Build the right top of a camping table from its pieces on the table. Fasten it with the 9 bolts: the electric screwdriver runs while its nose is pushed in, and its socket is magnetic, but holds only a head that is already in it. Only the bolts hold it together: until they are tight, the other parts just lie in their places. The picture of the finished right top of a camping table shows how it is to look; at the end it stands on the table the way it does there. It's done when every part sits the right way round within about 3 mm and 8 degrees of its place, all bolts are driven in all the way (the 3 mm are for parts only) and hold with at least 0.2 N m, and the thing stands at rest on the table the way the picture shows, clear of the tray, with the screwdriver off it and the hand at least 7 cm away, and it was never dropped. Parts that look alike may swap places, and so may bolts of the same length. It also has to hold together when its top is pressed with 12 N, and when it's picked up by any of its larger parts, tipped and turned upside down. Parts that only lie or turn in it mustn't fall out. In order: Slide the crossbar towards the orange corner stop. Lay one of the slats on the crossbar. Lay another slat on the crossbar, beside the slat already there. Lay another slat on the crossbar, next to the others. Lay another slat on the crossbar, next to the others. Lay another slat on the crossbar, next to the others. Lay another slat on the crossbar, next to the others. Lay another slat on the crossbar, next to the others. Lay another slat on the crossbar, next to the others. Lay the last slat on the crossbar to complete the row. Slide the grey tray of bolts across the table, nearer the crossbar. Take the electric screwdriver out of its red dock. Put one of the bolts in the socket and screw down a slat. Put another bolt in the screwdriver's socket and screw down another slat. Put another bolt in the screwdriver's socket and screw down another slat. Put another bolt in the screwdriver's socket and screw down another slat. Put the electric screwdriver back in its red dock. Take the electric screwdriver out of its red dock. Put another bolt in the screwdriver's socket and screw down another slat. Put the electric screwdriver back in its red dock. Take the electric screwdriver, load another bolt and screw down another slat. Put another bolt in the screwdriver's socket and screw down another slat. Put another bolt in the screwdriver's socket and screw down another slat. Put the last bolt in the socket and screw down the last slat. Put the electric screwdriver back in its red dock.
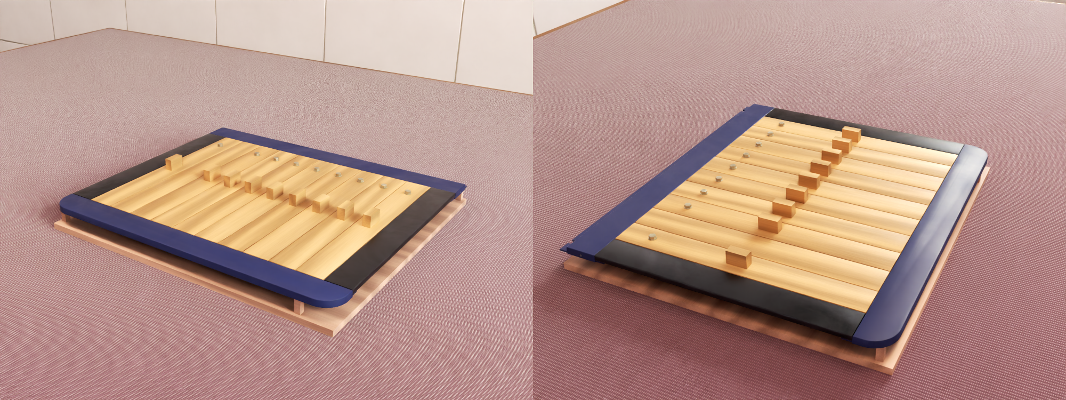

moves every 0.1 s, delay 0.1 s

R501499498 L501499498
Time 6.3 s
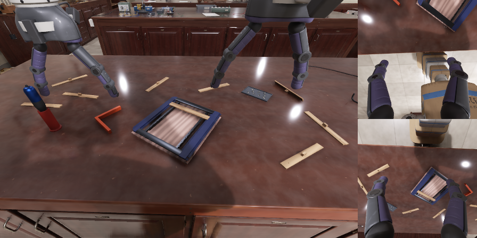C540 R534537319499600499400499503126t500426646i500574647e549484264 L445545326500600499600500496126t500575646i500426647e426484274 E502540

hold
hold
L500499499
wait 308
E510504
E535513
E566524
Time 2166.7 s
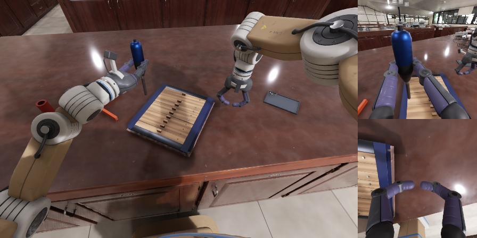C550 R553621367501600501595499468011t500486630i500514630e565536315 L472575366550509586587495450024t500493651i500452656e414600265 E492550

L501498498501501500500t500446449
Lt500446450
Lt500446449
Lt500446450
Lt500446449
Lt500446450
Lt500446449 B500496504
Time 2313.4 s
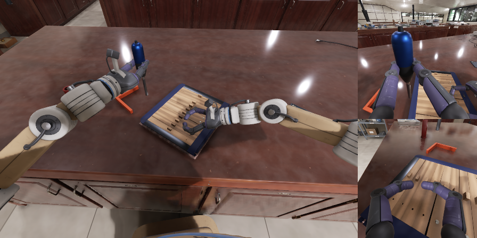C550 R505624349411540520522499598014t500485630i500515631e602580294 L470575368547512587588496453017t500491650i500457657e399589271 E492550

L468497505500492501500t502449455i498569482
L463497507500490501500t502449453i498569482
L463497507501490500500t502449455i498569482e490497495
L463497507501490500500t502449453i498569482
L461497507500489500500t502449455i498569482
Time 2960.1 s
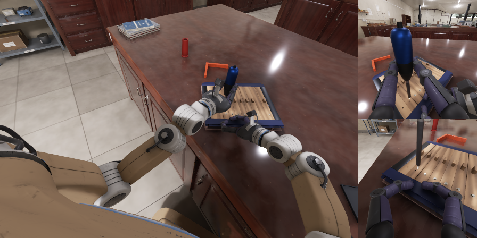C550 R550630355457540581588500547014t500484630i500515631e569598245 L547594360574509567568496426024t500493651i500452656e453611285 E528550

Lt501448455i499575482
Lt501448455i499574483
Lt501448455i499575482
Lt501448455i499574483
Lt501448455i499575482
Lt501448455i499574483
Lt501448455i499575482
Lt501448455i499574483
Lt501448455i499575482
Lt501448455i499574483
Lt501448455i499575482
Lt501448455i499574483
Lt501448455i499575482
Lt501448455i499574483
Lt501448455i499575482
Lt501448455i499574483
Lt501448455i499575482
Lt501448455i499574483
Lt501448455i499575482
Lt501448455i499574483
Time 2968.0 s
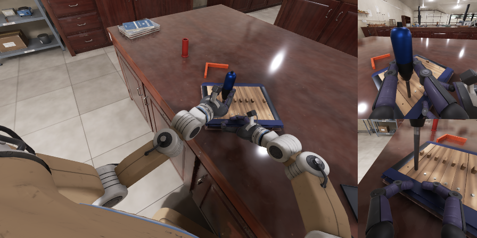C550 R550630356457540581588500547014t500484630i500515631e569598246 L546599360574508567567497426024t500493651i500453656e451612284 E528550

Lt501448455i499574483
Lt501448455i499575482
Lt501448455i499574483
Lt501448455i499575482
Lt501448455i499574483
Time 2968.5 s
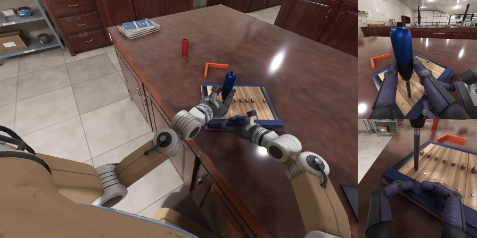C550 R550630356457540581588500547014t500484630i500515631e569598246 L546599360574508567567497426024t500493651i500452656e450612284 E528550

Lt501448455i499575482
Lt501448455i499574483
Lt501448455i499575482
Lt501448455i499574483
Lt501448455i499575482
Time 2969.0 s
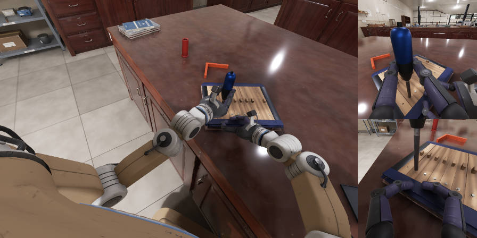C550 R550630356457540581588500547014t500484630i500515631e569598245 L546599360574508567567497426024t500493651i500452656e450612284 E528550

Lt501448455i499574483
Lt501448455i499575482
L500504499t501448455i499574483
Lt501448455i499575482
Lt501448455i499574483
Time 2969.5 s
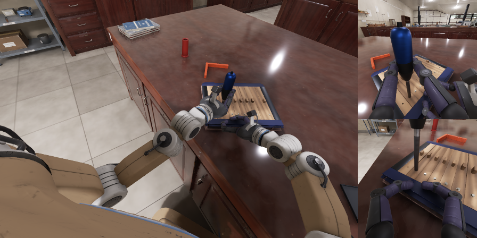C550 R550630356457540581588500547014t500484630i500515631e569598245 L546599360574508567567497426024t500493651i500452656e450612284 E528550

Lt501448455i499575482
Lt501448455i499574483
Lt501448454i499575482
Lt501448455i499574483
L499504498t501448455i499575482
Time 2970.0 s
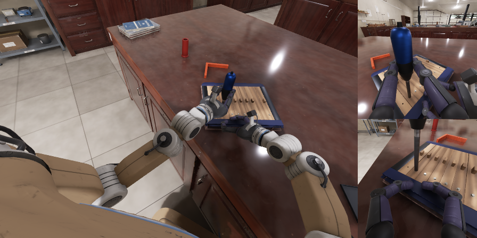C550 R550630356457540581588500547014t500484630i500515631e569598245 L546599360574508567567497426024t500493651i500452656e450612284 E528550

L499504498499501500500t501448455i499574483
Lt501448455i499575482
Lt501448455i499574483
Lt501448455i499575482
L500503499t501447455i499574482
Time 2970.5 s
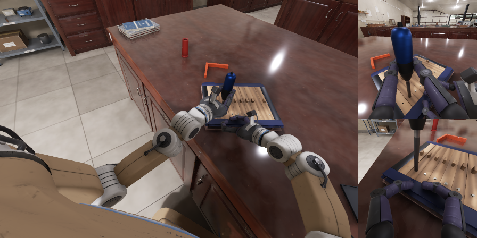C550 R550630356457540581588500547014t500484630i500515631e569598245 L546600360574508566567497426024t500494651i500453656e450612284 E528550

Lt501447454i499574482
L500504499t501447455i499574482
Lt501447454i499574482
Lt501447455i499574482
L499503499t501447454i499574482
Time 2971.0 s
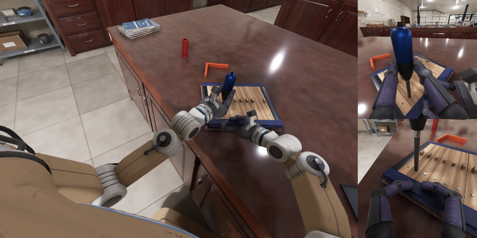C550 R550630356457540581588500547014t500484630i500515631e569598245 L546600360575508566566497425024t500494651i500453656e450612284 E528550

Lt501447455i499574482
Lt501447454i499574482
Lt501447455i499574482
Lt501447454i499574482
Lt501447455i499574482
Lt501447454i499574482
Lt501447455i499574482
Lt501447454i499574482
Lt501447455i499574482
Lt501447454i499574482
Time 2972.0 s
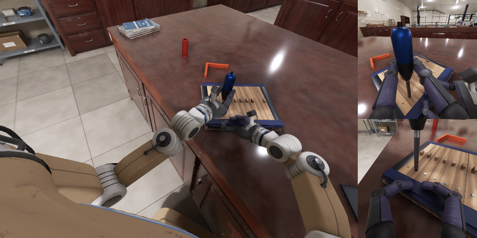C550 R550630356457540581588500547014t500484630i500515631e569598245 L546600360575508566566497425024t500494651i500453656e450612284 E528550

Lt501447455i499574482
Lt501447454i499574482
Lt501447455i499574482
Lt501447454i499574482
Lt501447455i499574482
Lt501447454i499574482
L500502499t501447455i499574482
L500501499t501447454i499574482
L500498499t501447455i499574482
L499495498t501447454i499574482
R499498499 L499493498t501447455i499574482
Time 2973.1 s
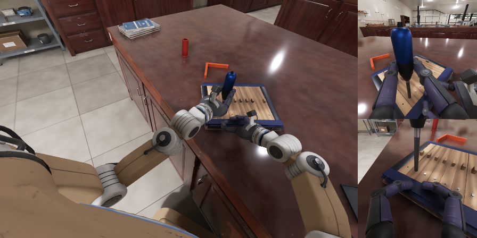C550 R550630356457540581588500547014t500484630i500515631e569598245 L546599360575508566566497425024t500494651i500453656e450612284 E528550

R499497499 L500491499t501447454i499574482
R499495498 L500488499t501447455i499574482
R499495498 L500491498t501447454i499574482
R500496498 L500494498t501447455i499574482
R500497499 Lt501447454i499574482
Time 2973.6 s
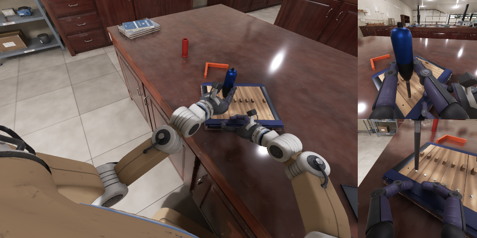C550 R549629355457540581588500547014t500484630i500515631e569599245 L546596360575509566566496425024t500494651i500453656e451612284 E528550

Lt501447455i499574482
Lt501447454i499574482
Lt501447455i499574482
Lt501447454i499574482
Lt501447455i499574482
Lt501447454i499574482
Lt501447455i499574482
Lt501447454i499574482
Lt501447455i499574482
Lt501447454i499574482
Lt501447455i499574482
Lt501447454i499574482
Lt501447455i499574482
Lt501447454i499574482
Lt501447455i499574482
Lt501447454i499574482
Lt501447455i499574482
Lt501447454i499574482
Lt501447455i499574482
Lt501447454i499574482
Lt501447455i499574482
Lt501447454i499574482
Lt501447455i499574482
Lt501447454i499574482
Lt501447455i499574482
Lt501447454i499574482
Lt501447455i499574482
Lt501447454i499574482
Lt501447455i499574482
Lt501447454i499574482
Lt501447455i499574482
Lt501447454i499574482
Lt501447455i499574482
Lt501447454i499574482
Lt501447455i499574482
Lt501447454i499574482
Lt501447455i499574482
Lt501447454i499574482
Lt501447455i499574482
Lt501447454i499574482
Lt501447455i499574482
Lt501447454i499574482
Lt501447455i499574482
Lt501447454i499574482
Lt501447455i499574482
Lt501447454i499574482
Lt501447455i499574482
Lt501447454i499574482
Lt501447455i499574482
Lt501447454i499574482
Lt501447455i499574482
Lt501447454i499574482
Lt501447455i499574482
Lt501447454i499574482
Lt501447455i499574482
Lt501447454i499574482
Lt501447455i499574482
Lt501447454i499574482
Lt501447455i499574482
Lt501447454i499574482
Lt501447454i499574482
Lt501447454i499574482
Lt501447454i499574482
Lt501447454i499574482
Lt501447454i499574482
Lt501447454i499574482
Lt501447454i499574482
Lt501447454i499574482
Lt501447454i499574482
Lt501447454i499574482
Lt501447454i499574482
Lt501447454i499574482
Lt501447454i499574482
Lt501447454i499574482
Lt501447454i499574482
Lt501447454i499574482
Lt501447454i499574482
Lt501447454i499574482
Lt501447454i499574482
Lt501447454i499574482
Lt501447454i499574482
Lt501447454i499574482
Lt501447454i499574482
Lt501447454i499574482
Lt501447454i499574482
Lt501447454i499574482
Lt501447454i499574482
Lt501447453i499574482
Lt501447454i499574482
Lt501447453i499574482
Lt501447454i499574482
Lt501447454i499574482
Lt501447454i499574482
Lt501447454i499574482
Lt501447454i499574482
Lt501447454i499574482
Lt501447454i499574482
Lt501447454i499574482
Lt501447454i499574482
Lt501447454i499574482
Lt501447454i499574482
Lt502447454i499574482
R500496498 L500496499t501447454i499574482
R501493497 L500493499t502447454i499574482
R503490495 L500489499t502447454i499574482
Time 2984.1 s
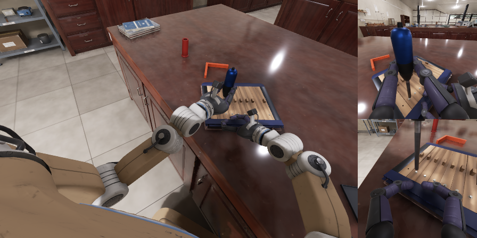C550 R550628355457540581588500547014t500484630i500515631e569599245 L546595360575509566566496425024t500494651i500453656e451611284 E528550

R507487493499501499500t500501499i500499499 L500485499t502447454i499574482
R515485492497501497500t500501500i500499500 L502481498501502501500t502447454i499574482
R523485491494502496500 L505477497501505501500t502447454i499574482
R533487491491503494500 L510475496500508501500t502447454i499574482
R540491492489504493500 L514474494500511501500t502447454i499574482
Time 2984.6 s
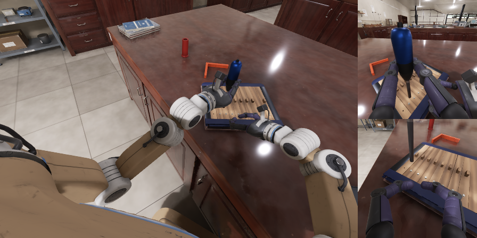C550 R557622352461547579590499545013t500485630i500514631e571599243 L548587359578509562563496422024t500494651i500453656e452610287 E528550

R543494492488504492500 L517475493500513501500t502447454i499574482
R545496492486505492500 L517476493500514500500t502447454i499574482
R545497490486505492500 L514481493500513500500t502447454i499574482
R546497488486505492500 L510485494500510501500t502447454i499574482
R546498485485506493500 L507489495500507501500t502447454i499574482
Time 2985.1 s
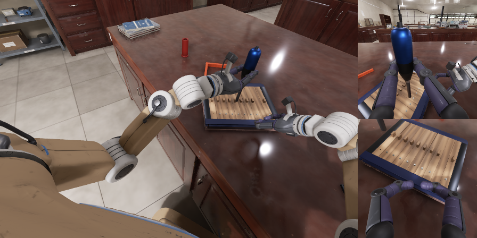C550 R583621346477570568593495537013t500485630i500514631e584590249 L556575356590510543544496410024t500494651i500453656e456603301 E528550

R546497483485506494500 L505492497500505501500t502447454i499574482
R544497481485506494500 Lt502447454i499574483
R542497479485506494500 Lt502447454i499574482
R542497476485506495500 Lt502447454i499574482
R542497474485507496500 Lt502447454i499574482
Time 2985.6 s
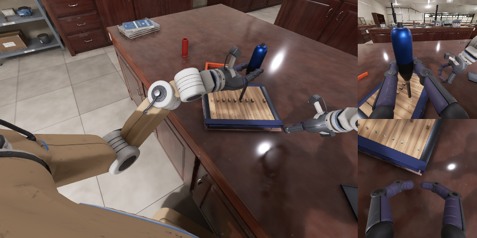C550 R607621336491587548596494528013t500485630i500514631e595577253 L558574355591511539540496408024t500494651i500453656e456602304 E528550

R539498473485506496500 Lt502447454i499574482
R537498471485506497500 Lt502447454i499574483
R535498468484507497500 Lt502447454i499574482
R534498466484507498500 Lt502447454i499574482
R532498465484506499500 Lt502447454i499574482
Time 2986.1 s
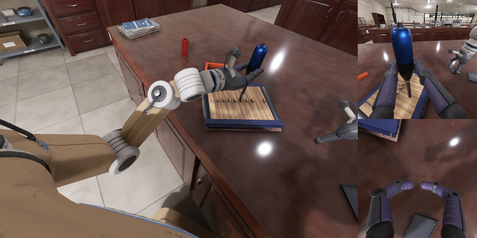C550 R625621322499596526598496519013t500485630i500514631e602566253 L558574355591511539540496408024t500494651i500453656e456602304 E528550

R529498465485506499500 Lt502447454i499574482
R521498470488505499500 Lt502447454i499574483
R515498475490504499500 Lt502447454i499574482
R509498482493503500500 Lt502447454i499574482
R505498488496502500500 Lt502447454i499574482
